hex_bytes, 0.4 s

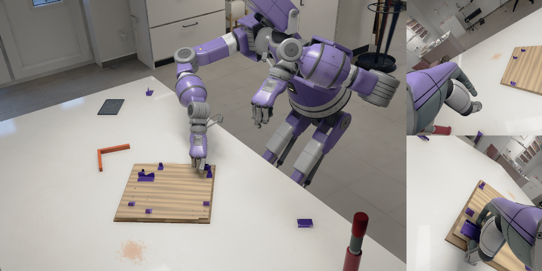R -56 971 1258, -1 100 -2, -9 -2 -100, 24, tips 16 19 107, 17 74 108, 6 43 71, -10 40 63. L 140 664 1078, 0 100 0, 67 0 74, 5, tips 15 -32 124, 15 -62 125, 7 -44 74, -10 -41 66. Base. Camera 983, -3 55 84, 100 6 0

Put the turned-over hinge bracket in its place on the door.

7FC807712800800800C098008008008008008008008008008007FF812800800800800800800F1A800800800800800800800800800800800800800800800
